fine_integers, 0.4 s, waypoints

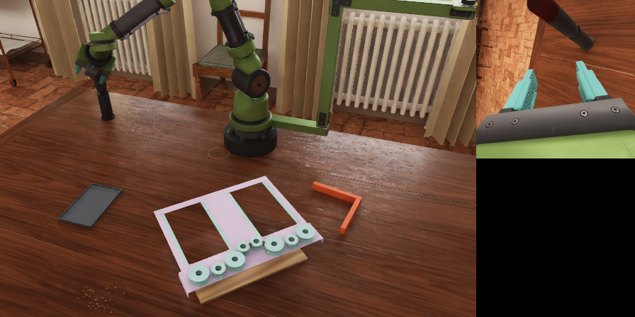R 123 -463 981, -39 -64 -66, -40 76 -50, 62. Camera 1028 359 1478, -76 -30 -58, -35 93 -1
12328,-46255,98140,3521,-24396,8584,6170

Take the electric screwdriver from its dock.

7072,-49320,91140,5437,-21333,4728,6263
